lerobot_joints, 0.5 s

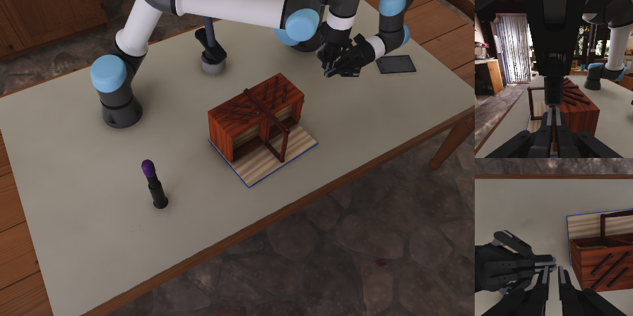R joints 48 30 61 92 90 48, 437 197 278, 0 0 -100, 0 -100 0, 13. L joints -27 2 125 53 27 15, 436 219 229, 0 -99 -13, -100 0 0, 3. Camera 1093 -509 1119, -48 27 -83, 49 87 0
{"right_j1.pos": 47.9, "right_j2.pos": 30.5, "right_j3.pos": 61.2, "right_j4.pos": 92.2, "right_j5.pos": 89.7, "right_j6.pos": 47.8, "right_grip.pos": 15, "left_j1.pos": -26.7, "left_j2.pos": 1.7, "left_j3.pos": 124.9, "left_j4.pos": 53.2, "left_j5.pos": 27.3, "left_j6.pos": 14.7, "left_grip.pos": 3}

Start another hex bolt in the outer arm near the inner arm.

{"right_j1.pos": 47.9, "right_j2.pos": 30.4, "right_j3.pos": 62.8, "right_j4.pos": 93.7, "right_j5.pos": 89.7, "right_j6.pos": 47.8, "right_grip.pos": 15, "left_j1.pos": -26.7, "left_j2.pos": 1.7, "left_j3.pos": 124.9, "left_j4.pos": 53.2, "left_j5.pos": 27.3, "left_j6.pos": 14.7, "left_grip.pos": 4}
